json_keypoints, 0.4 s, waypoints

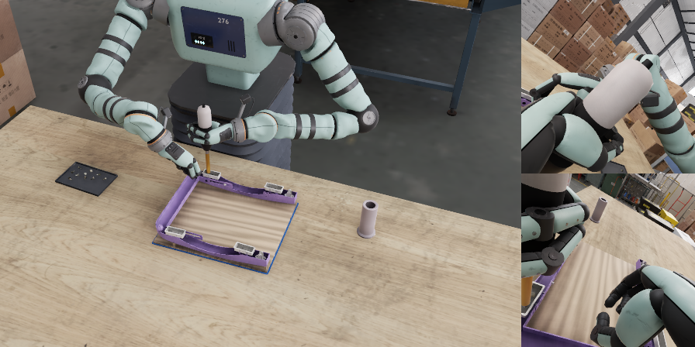R 426 72 116, -27 2 -96, 25 97 -4, 3, tips 15 29 91, 15 51 91, 6 37 62. L 337 31 195, 1 -100 2, -100 -1 4, 0, tips 13 -32 102, 17 -36 103, 3 -36 101. Base. Camera 1477 688 1132, -71 -28 -64, -37 93 1
{"right": {"points": [457.5, 68.7, 232.0, 422.9, 60.6, 116.9, 428.6, 82.6, 115.9], "thumb": [14.6, 28.6, 90.6], "index": [15.0, 50.9, 91.5], "middle": [5.6, 37.0, 62.2]}, "left": {"points": [336.6, 151.3, 192.7, 327.4, 31.2, 195.2, 347.4, 31.3, 194.4], "thumb": [12.8, -31.6, 101.8], "index": [17.3, -36.5, 103.0], "middle": [3.5, -35.6, 101.0]}, "base": [0.0, 0.0, 0.000]}

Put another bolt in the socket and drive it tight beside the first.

{"right": {"points": [457.4, 68.7, 232.1, 422.7, 60.8, 117.0, 428.4, 82.5, 116.0], "thumb": [14.6, 28.8, 90.7], "index": [14.6, 50.6, 91.8], "middle": [5.5, 37.0, 62.4]}, "left": {"points": [335.3, 151.3, 188.5, 326.1, 31.3, 190.4, 346.1, 31.4, 189.6], "thumb": [20.7, -48.6, 94.8], "index": [14.3, -14.6, 88.1], "middle": [3.7, -35.2, 100.9]}}
